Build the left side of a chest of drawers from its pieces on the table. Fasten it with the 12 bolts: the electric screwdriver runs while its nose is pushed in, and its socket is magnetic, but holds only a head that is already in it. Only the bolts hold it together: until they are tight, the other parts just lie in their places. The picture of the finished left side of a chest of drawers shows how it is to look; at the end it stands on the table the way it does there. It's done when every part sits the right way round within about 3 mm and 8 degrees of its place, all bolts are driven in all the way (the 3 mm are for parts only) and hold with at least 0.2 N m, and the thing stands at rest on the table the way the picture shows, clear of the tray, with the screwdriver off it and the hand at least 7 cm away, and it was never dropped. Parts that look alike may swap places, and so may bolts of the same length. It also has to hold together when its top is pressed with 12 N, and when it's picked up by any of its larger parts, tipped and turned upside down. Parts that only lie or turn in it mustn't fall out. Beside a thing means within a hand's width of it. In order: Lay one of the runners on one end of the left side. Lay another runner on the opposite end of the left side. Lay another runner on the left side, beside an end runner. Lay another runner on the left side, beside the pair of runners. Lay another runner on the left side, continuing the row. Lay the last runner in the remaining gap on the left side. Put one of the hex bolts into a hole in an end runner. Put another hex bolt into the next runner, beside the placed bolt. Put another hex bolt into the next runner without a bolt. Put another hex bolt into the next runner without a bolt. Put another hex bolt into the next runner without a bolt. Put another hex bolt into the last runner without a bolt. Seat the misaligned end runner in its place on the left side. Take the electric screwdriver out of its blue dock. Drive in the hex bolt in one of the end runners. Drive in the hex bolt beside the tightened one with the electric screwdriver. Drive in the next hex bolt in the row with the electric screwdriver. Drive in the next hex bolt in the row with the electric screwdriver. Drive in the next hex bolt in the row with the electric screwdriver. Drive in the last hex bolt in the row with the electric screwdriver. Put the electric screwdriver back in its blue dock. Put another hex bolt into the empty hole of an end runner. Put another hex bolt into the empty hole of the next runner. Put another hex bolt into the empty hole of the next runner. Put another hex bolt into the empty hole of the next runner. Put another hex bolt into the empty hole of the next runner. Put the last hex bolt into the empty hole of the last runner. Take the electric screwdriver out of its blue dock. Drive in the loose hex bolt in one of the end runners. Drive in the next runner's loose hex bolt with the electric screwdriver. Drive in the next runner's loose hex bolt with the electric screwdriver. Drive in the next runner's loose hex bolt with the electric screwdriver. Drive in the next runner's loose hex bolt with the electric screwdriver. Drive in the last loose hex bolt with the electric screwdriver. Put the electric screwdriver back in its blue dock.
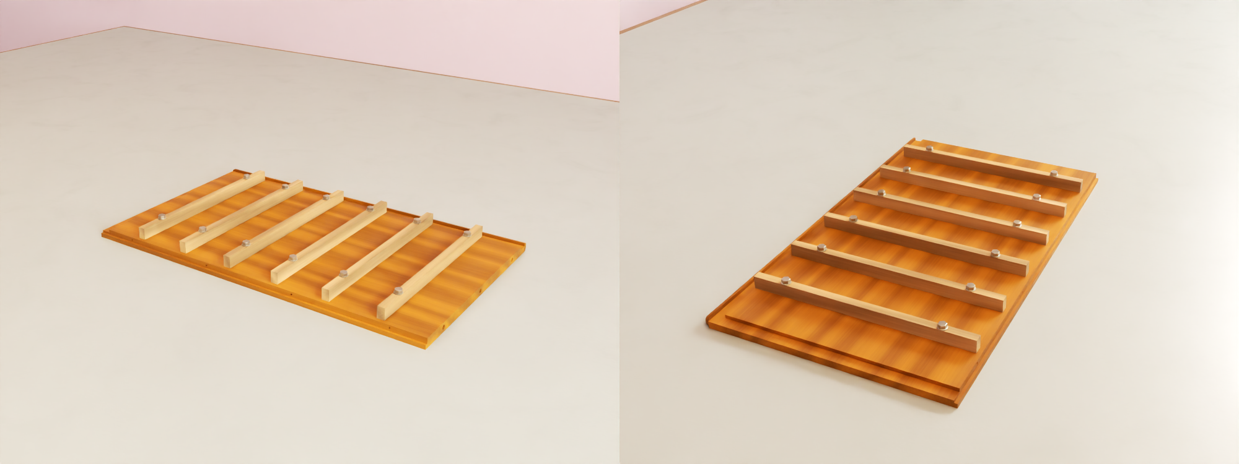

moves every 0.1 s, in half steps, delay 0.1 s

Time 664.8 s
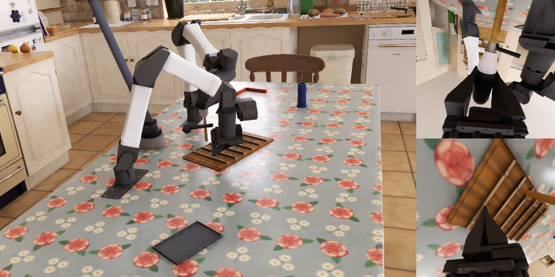C523 R491655579495593537488463592000 L482615596442516420581498441036

hold
hold
hold
hold
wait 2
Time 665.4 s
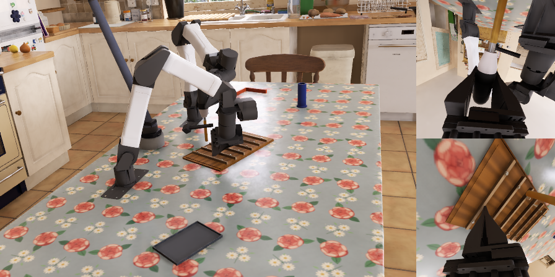C523 R491655579495593537488463592000 L482615596442516420581498441036

hold
hold
hold
hold
